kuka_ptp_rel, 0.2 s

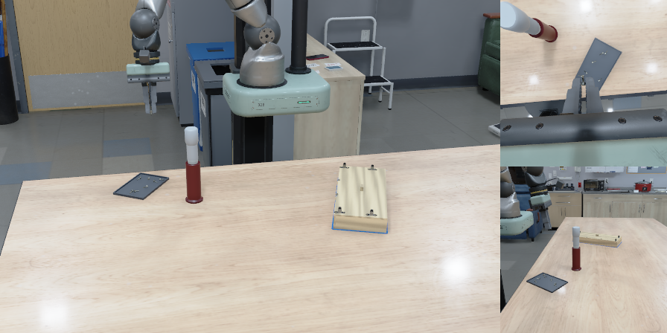R joints 86 31 41 113 -18 38 -36, 361 -372 232, 19 0 -98, -1 -100 0, 6. Torso joints 569. Base. Camera 2040 -420 771, -90 17 -39, 19 98 0

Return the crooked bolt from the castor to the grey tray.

PTP_REL {A1 3.53, A2 5.81, A3 0.69, A4 -1.05, A5 -4.81, A6 -2.28, A7 -4.89}
GRIP(0.4)
